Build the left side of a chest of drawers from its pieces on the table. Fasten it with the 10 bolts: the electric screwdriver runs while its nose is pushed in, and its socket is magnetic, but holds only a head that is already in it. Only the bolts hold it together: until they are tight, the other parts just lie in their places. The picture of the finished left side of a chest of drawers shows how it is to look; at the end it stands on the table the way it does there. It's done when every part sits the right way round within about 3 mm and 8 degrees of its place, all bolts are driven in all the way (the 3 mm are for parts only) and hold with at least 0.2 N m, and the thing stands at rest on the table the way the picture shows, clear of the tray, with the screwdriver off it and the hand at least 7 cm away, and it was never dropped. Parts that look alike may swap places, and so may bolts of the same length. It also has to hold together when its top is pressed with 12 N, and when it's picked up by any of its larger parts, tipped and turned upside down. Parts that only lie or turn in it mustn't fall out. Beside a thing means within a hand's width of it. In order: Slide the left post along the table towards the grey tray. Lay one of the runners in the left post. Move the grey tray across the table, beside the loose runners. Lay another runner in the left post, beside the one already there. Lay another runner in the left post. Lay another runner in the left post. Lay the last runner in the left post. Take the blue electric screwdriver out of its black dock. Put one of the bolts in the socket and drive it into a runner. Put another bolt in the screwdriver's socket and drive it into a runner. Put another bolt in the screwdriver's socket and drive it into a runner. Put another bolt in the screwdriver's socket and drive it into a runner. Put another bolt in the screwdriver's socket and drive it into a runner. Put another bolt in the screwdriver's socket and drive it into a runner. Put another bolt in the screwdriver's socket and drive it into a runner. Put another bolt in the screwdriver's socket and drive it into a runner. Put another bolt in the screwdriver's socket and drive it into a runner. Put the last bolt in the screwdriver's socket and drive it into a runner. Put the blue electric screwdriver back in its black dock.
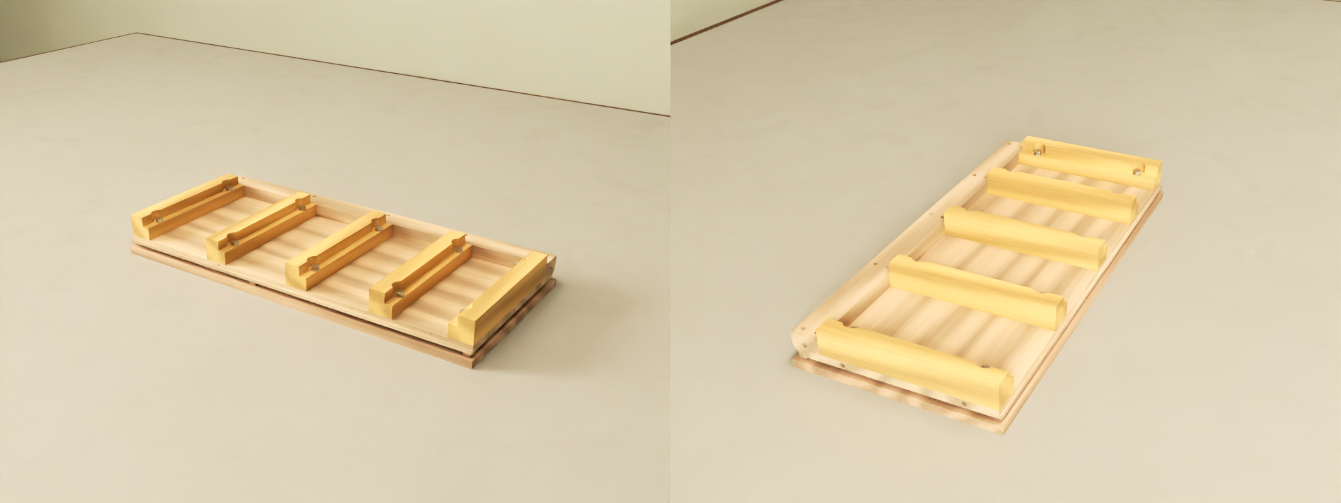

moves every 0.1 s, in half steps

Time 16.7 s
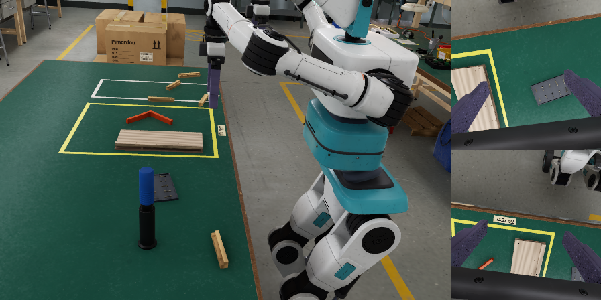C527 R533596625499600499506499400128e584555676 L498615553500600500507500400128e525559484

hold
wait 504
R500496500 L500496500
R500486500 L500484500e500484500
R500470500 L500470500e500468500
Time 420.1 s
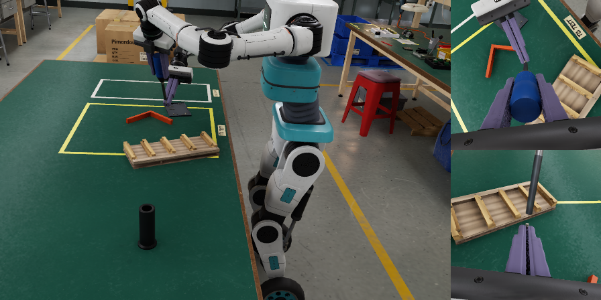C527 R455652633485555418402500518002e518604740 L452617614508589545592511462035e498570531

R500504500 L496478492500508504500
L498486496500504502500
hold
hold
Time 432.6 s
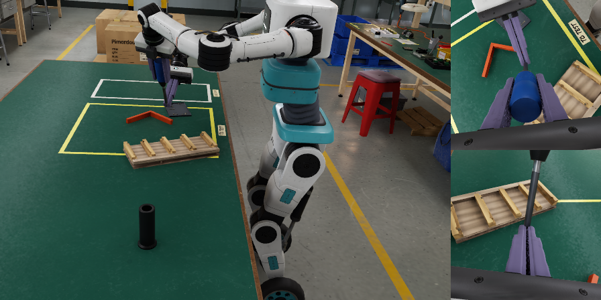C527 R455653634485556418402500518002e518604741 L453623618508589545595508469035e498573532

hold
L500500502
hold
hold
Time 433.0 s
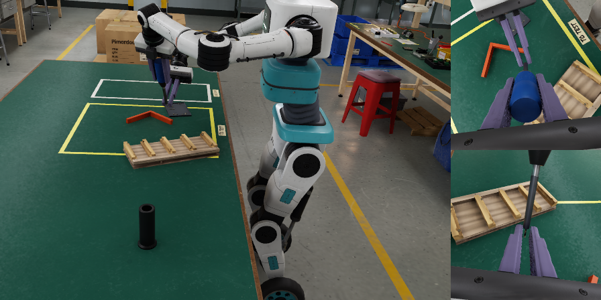C527 R455652633485555418402500518010e518604741 L453623618508589545595507469035e498573532

hold
R500498508 L500490496
R502494518502500500497 L500482490
R502494530508496506506 L506480482494494498500
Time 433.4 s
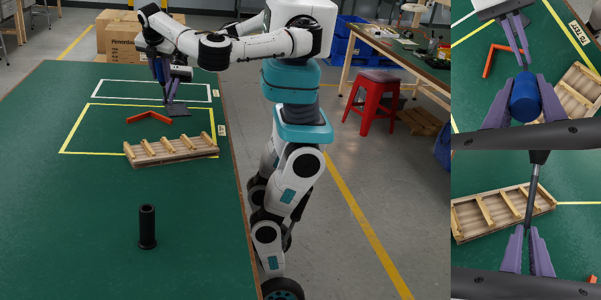C527 R455651634485555418402500518009e518604742 L453622618507588546595508469035e498573531

R502498542514490512500 L516484476484488496500
R502498538516482518500 L528494482478482496500
R500506534518478522500 L534508484476478496500
R498510530520478522500 L534514484476476496500
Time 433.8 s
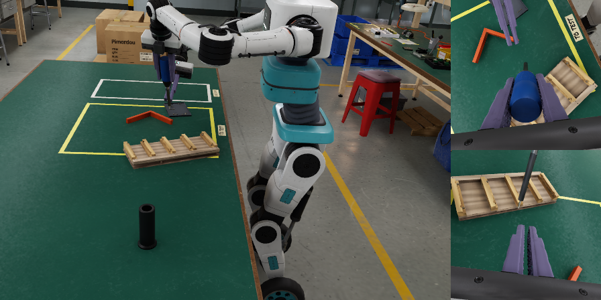C527 R456651643487563423401486505007e519600745 L458622613505594533598502482035e498568530

R498512530522478522500 L534514484478476496500
R498512530522476520500 L536514486478476498500
R498512530520476520500 L536516488476476500500
R498512528520476520500 L534516488476476500500
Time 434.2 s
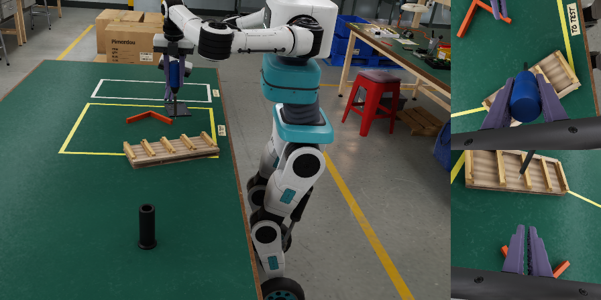C527 R455653649489572432406471484007e518597745 L466625610501599516600499501035e498565531

R498510528520474520500 L534518488478476500500
R498510528520474518500 L530524488482480500500
R496512528520474518500 L522530494486486500500
R498512528520472516500 L514526496492492498500
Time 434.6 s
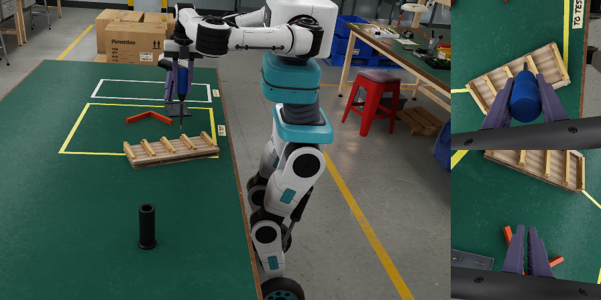C527 R454656655490580441416461461007e516595745 L472631607499600501599500516035e496564535

R498512530520472514500 L506516500
R496510528520472514500 L502508500
R496510528518472514500
R498510528518470514500
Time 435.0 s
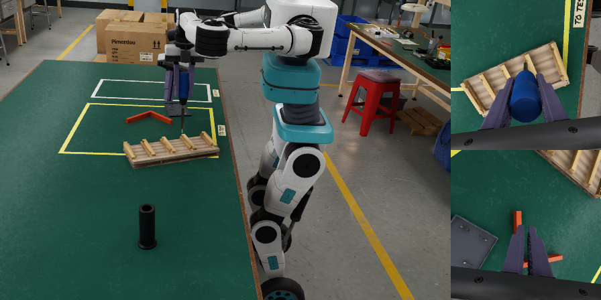C527 R453658661492587452432460439007e514592744 L473634607500600500599500517035e496565535

R500510530518470512500
R498508530518470512500
R498508530520470510500
R498510530520470508500
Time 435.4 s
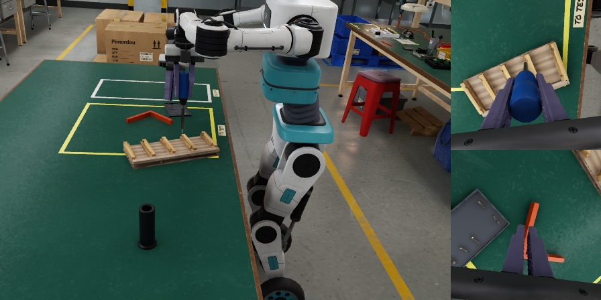C527 R453660668494593463452465419007e512590743 L473634607500600500599500517035e496565535

R496510530518468508500
R498510530518468508500
R498508530518468506500
R498508530516468504500
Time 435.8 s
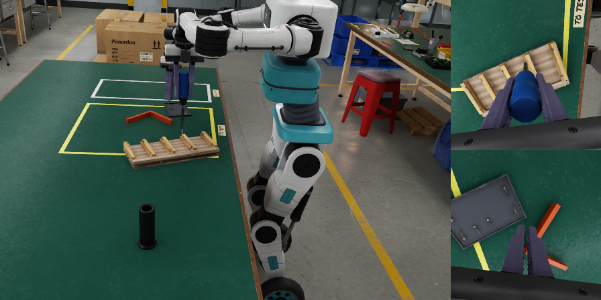C527 R453662674497597475476475406007e510589741 L473634607500600500599500517035e496565535

R498508530516468504500
R498508530518468504500
R498508530518466502500
R498510530518466502500
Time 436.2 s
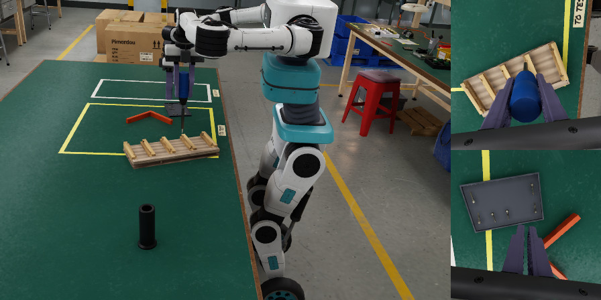C527 R452664680499599487501487401007e508587740 L473634607500600500599500517035e496565535

R496510530516468502500
R496516526514472502500
R496524520512478500500
R498524512508488500500
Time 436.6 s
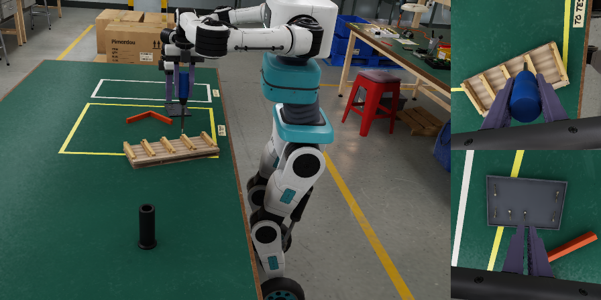C527 R452668686500600498523498403007e506587738 L473634607500600500599500517035e496565535

R502520504502496500500
hold
hold
R500500500
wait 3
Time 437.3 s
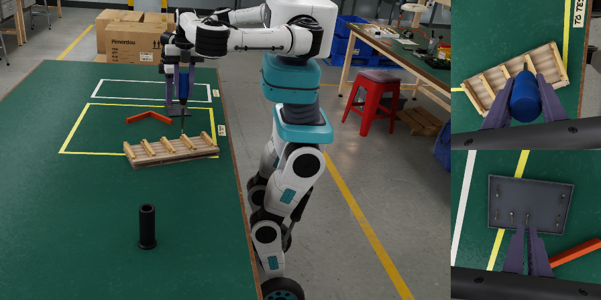C527 R452670686500600499525499403007e506588737 L473634607500600500599500517035e496565535

hold
hold
hold
hold
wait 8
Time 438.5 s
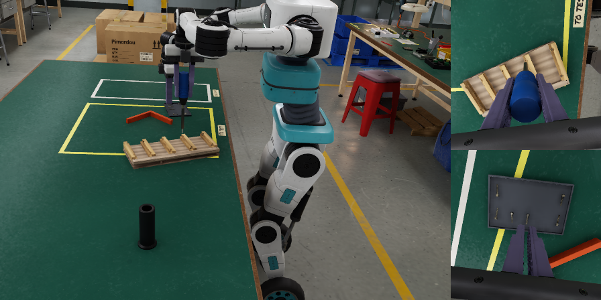C527 R452670686500600499525499403007e506588737 L473634607500600500599500517035e496565535

hold
hold
hold
hold
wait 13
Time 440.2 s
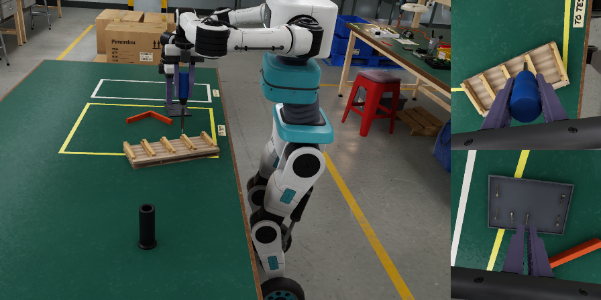C527 R452670686500600499525499403007e506588737 L473634607500600500599500517035e496565535

hold
hold
hold
L500500500
L500506500
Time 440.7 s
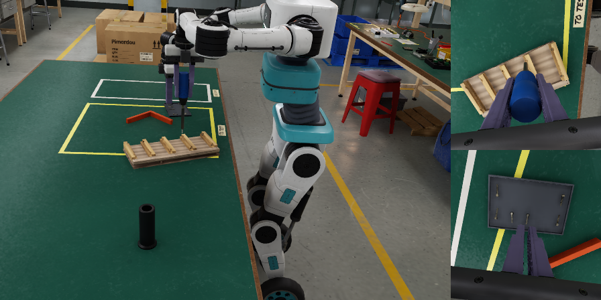C527 R452670686500600499525499403007e506588737 L473634607500600500599500517035e496566535

L502512500
L502514500
L500514500
L498512498
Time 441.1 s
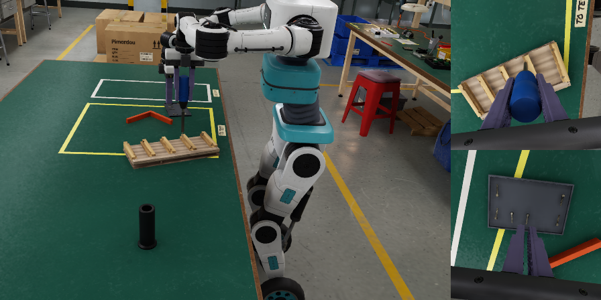C527 R452670686500600499525499403007e506588737 L473638607500600500599500517035e496567535

L500508498
L500504500
L500504500
L500504500
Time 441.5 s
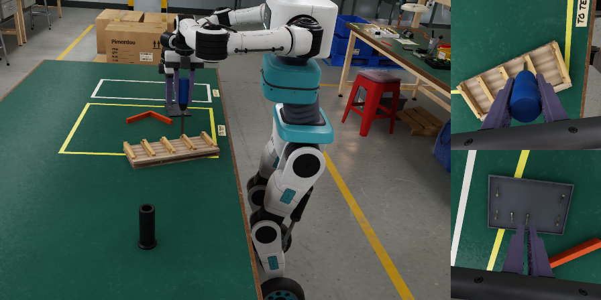C527 R452670686500600499525499403007e506588737 L473639607500600500599500517035e496568535

L500504502
L500506502
L500510500
L500512500
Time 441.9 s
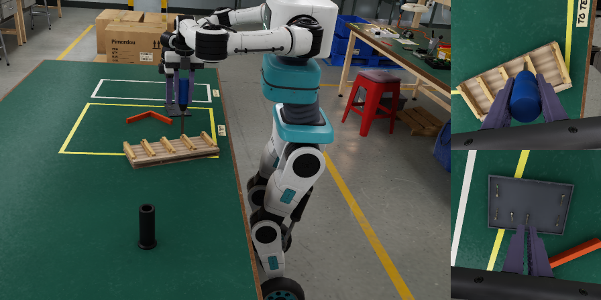C527 R452670687500600499525499403007e506588737 L473640607500600500599500517035e496568535

L500512500
hold
hold
hold
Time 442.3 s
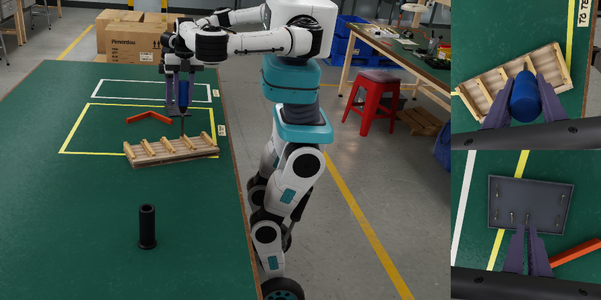C527 R452670686500600499525499403007e506588737 L473641607500600500599500517035e496569535

hold
hold
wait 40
R502504500 L500502500
R504508500 L500506502
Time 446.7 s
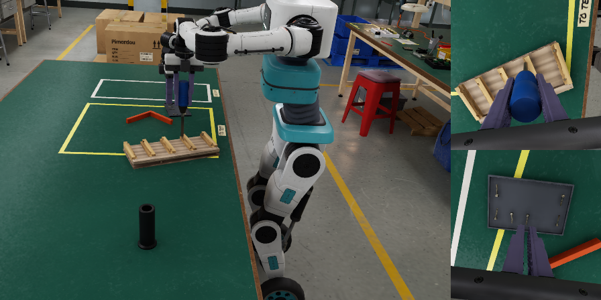C527 R452671686500600499525499403007e506588737 L473642607500600500599500517035e496569535

R508518502500498500500 L500508502
R510528502 L500510500
R506528500500498500500 L500512500
R502522500 L500512500
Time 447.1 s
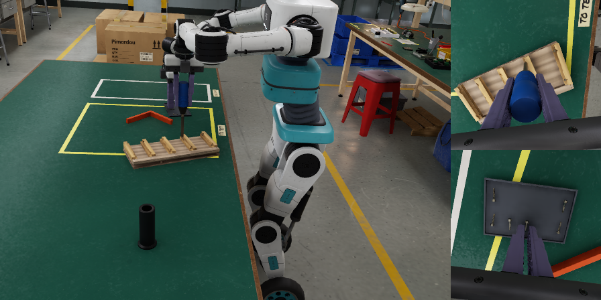C527 R454676687500600499526499403007e507590737 L473643607500600500599500517035e495570536

R502516500
R502514500
R500510500
R498506500 L500510498
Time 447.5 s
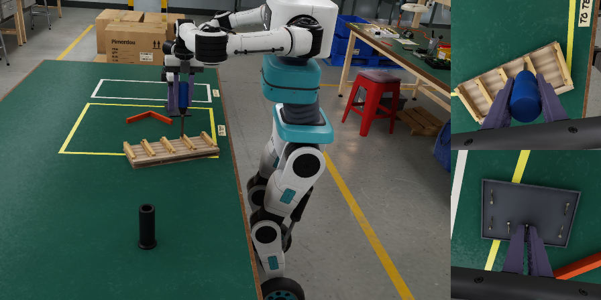C527 R454679687500600499526499403007e507592737 L473643607500600500599500517035e495570536

hold
hold
R498502500500500500493
hold
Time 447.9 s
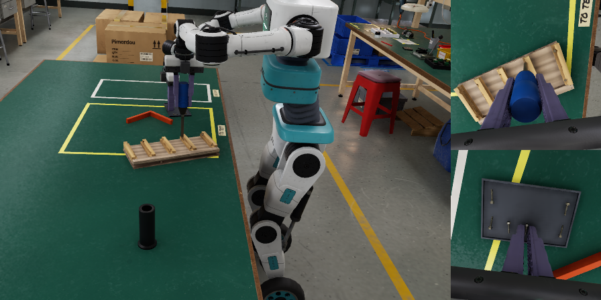C527 R454679687500600499526499403007e507592737 L473643607500600500599500517035e496570536

hold
hold
hold
hold
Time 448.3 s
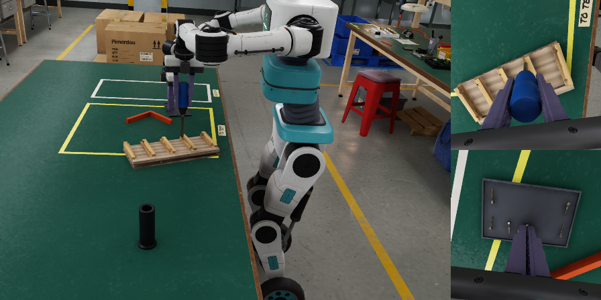C527 R454679687500600499526499403002e507592737 L473643607500600500599500517035e496570536

hold
hold
hold
hold
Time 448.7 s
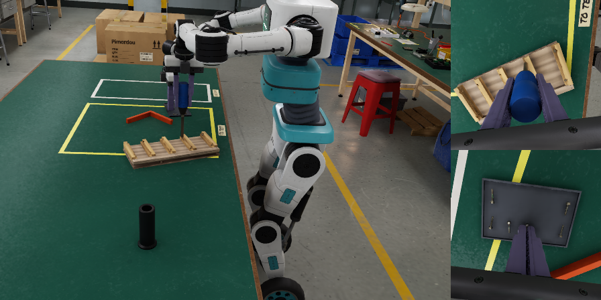C527 R454679687500600499526499403002e507592737 L473643607500600500599500517035e496570535

hold
hold
L500510500
hold
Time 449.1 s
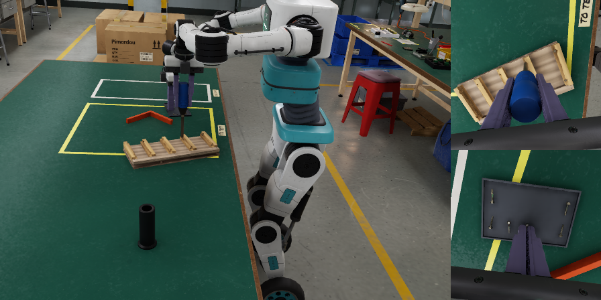C527 R454679687500600499526499403002e507592737 L473643607500600500599500517035e496570536

hold
hold
hold
hold
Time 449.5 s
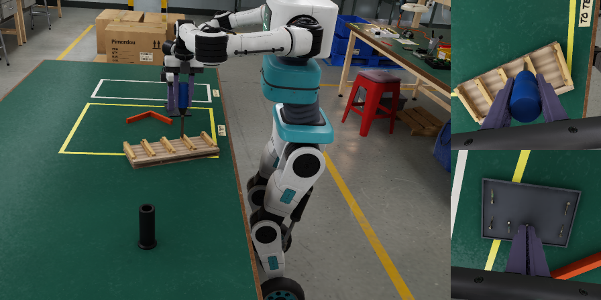C527 R454679687500600499526499403002e507592737 L473643607500600500599500517035e496570536

hold
hold
L502510500
hold
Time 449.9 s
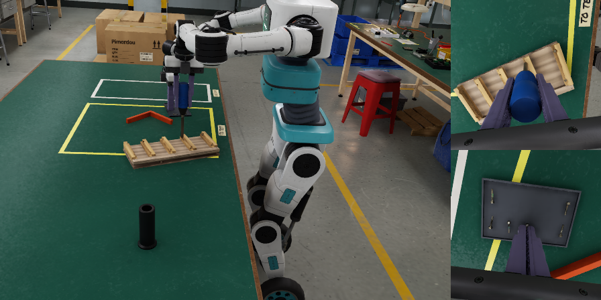C527 R454679687500600499526499403002e507592737 L473644607500600500599500517035e496570536

hold
hold
hold
hold
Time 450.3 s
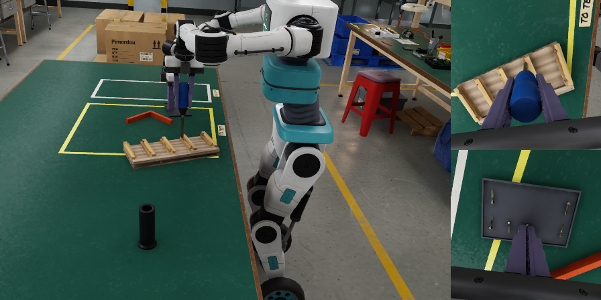C527 R454679687500600499526499403002e507592737 L473644607500600500599500517035e496570536

hold
L500510498
hold
hold
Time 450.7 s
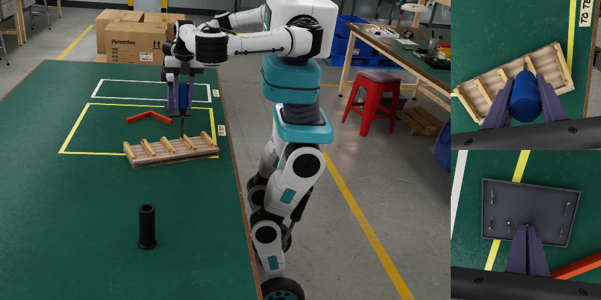C527 R454679687500600499526499403002e507592737 L473644607500600500599500517035e496571535

hold
hold
hold
hold
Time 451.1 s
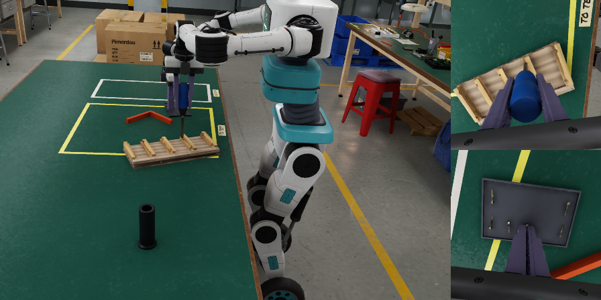C527 R454679687500600499526499403002e507592737 L473644607500600500599500517035e496571535

hold
hold
hold
L500508500
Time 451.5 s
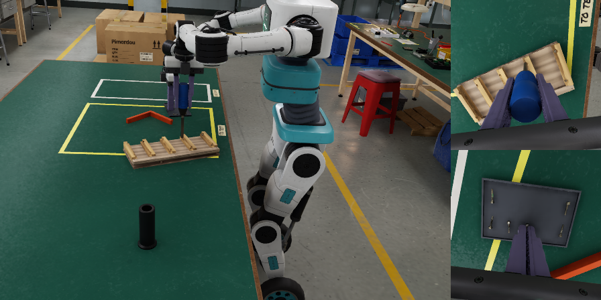C527 R454679687500600499526499403002e507592737 L473644607500600500599500517035e496571535

hold
hold
hold
hold
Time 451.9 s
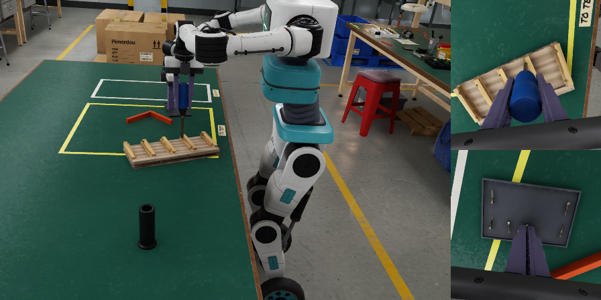C527 R454679687500600499526499403002e507592737 L473644607500600500599500517035e496571536

hold
L500510500
hold
hold
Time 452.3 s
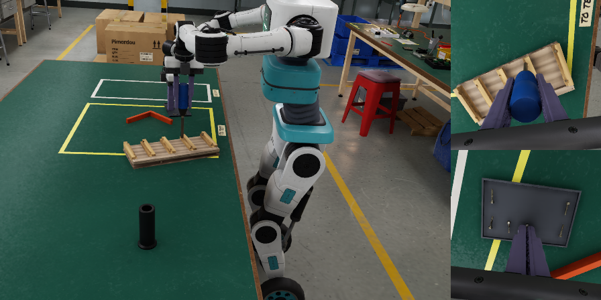C527 R454679687500600499526499403002e507592737 L473644607500600500599500517035e495571536

hold
hold
hold
hold
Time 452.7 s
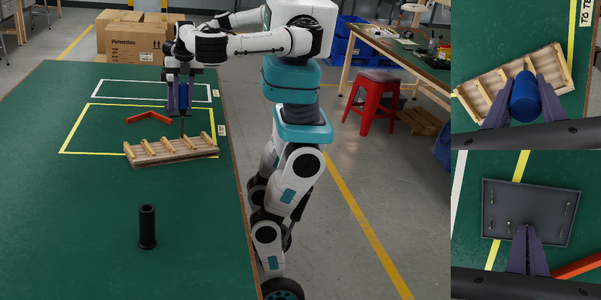C527 R454679687500600499526499403002e507592737 L473644607500600500599500517035e495571536

hold
hold
hold
L500510498
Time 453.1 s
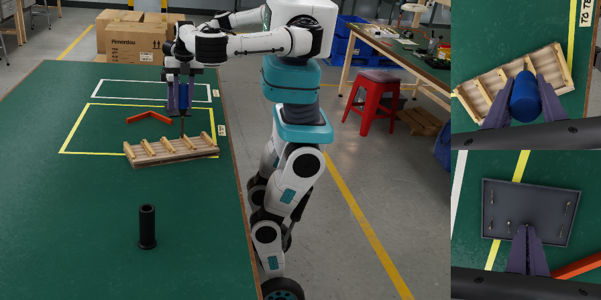C527 R454679687500600499526499403002e507592737 L473644607500600500599500517035e496571536

hold
hold
L500508500
hold
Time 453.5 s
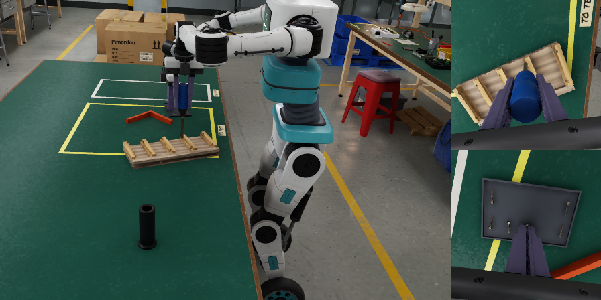C527 R454679687500600499526499403002e507592737 L473644607500600500599500517035e496571536

hold
hold
hold
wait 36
R500492500 L500502500
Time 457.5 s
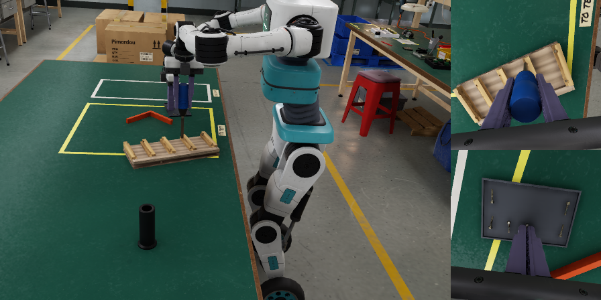C527 R454679687500600499526499403002e507592737 L473644607500600500599500517035e496571536

R500480500 L500496498
R498464494496506500500 L500498494506500500500
R498456488494514500500 L498502486512500498500
R500462480490522498500 L494506478520500496500
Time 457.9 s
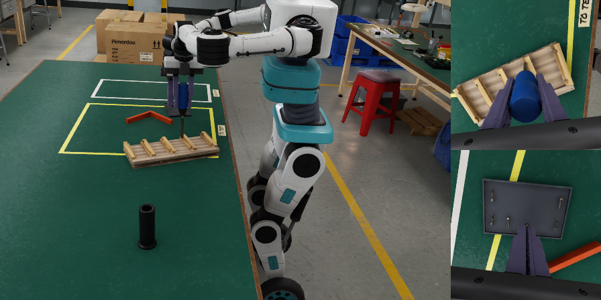C527 R454672686499600497521497402002e508589738 L473644606501600505599499517035e498571532

R500476470484530498500 L492508470526500494500
R502486466482534498500 L492510464532500492500
R502488466484534498500 L492510462532498492500
R502488466484532498500e506498506 L494510466530500494500
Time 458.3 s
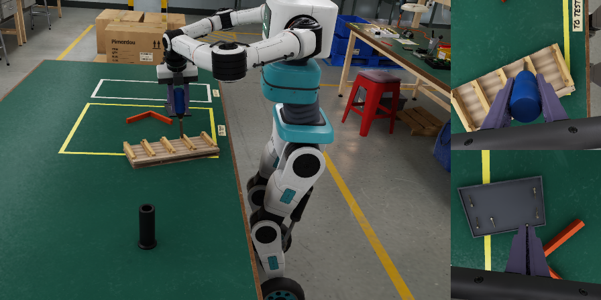C527 R454667679498599485497485401002e509589740 L471645599507596528598489516035e509576517

R502490466482532498500 L494510472524500496500
R500492466482532496500 L496504482514500496500
R500492466482532494500 L496498490506500498500
R500492468482532494500 L498486494
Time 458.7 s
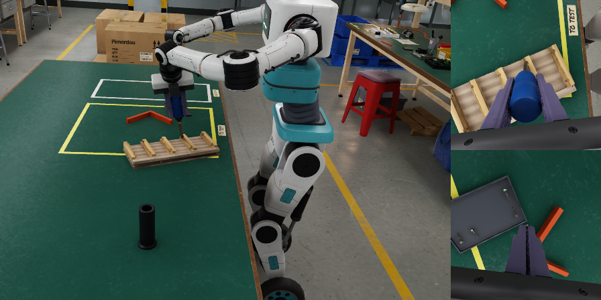C527 R454665671496596473472473408002e511590741 L470646594509591541598484514035e515578512

R502492468482532494500 L498478496
R502490468482532492500 L498478494
R500490468482530490500 L498480494
R500492468482530490500 L492466498502506504500
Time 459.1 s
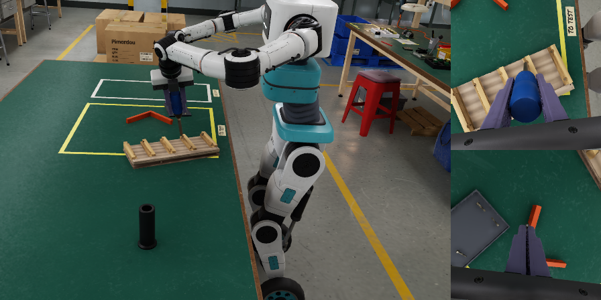C527 R454663665494592461449464422002e512592742 L469642593509591541598484514035e516577511

R500490468482530490500 L484450506504514508500
R502490470482530488500 L474444520504522510500
R502490468480530488500 L470448530504528512500
R500490468480528486500 L466448534504530514500e466480530
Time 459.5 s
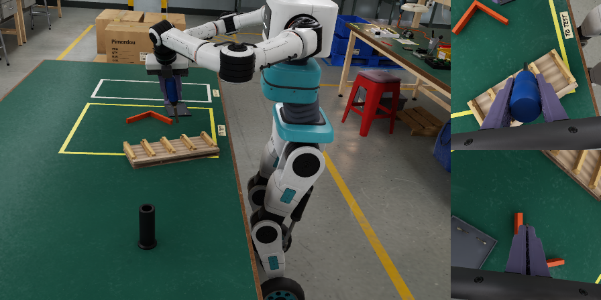C527 R454661658491586450429460442002e514595743 L464631597509590542600491498035e511574515

R502490468482528484500 L468448532506530516500
R502488468482528484500 L468446530506528516500
R502486466480526484500 L468444532506528516500
R502490468480526484500 L466444534504528516500
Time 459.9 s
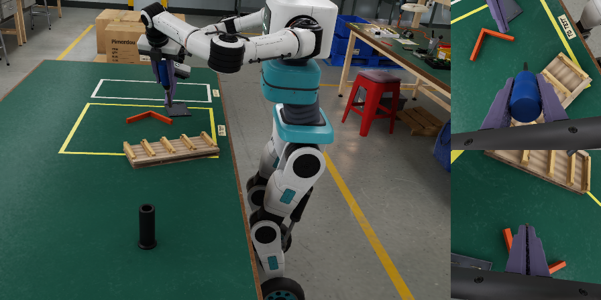C527 R454659651490580440414463464002e515598742 L457619604508589544597503475035e504570522

R502488470480526482500e506506500 L468452534504528516500
R502488470480524482500 L476472534504522512500
R500486468480524482500 L484492530504514508500
R500488466480524480500 L492504520502508504500
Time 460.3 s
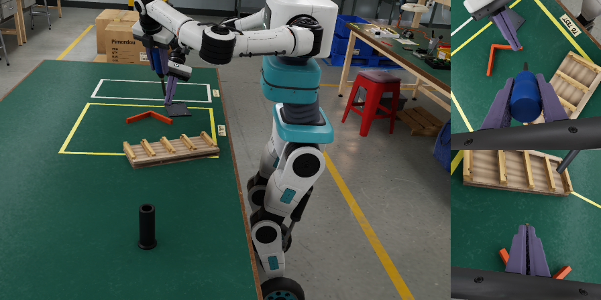C527 R454656644488571431405472487002e516600742 L452613612508589545590512459035e499567529

R502488468480522478500 L498508510
R502488470480522478500
R502488470480522480500
R502488472482520480500
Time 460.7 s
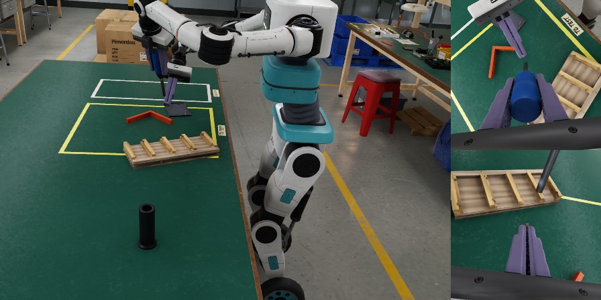C527 R455654637487562423401488507002e518603741 L451614613508589545590513458035e498568530

R502490476484518482500
R500492482488514488500
R500496490492508492500
R500498496
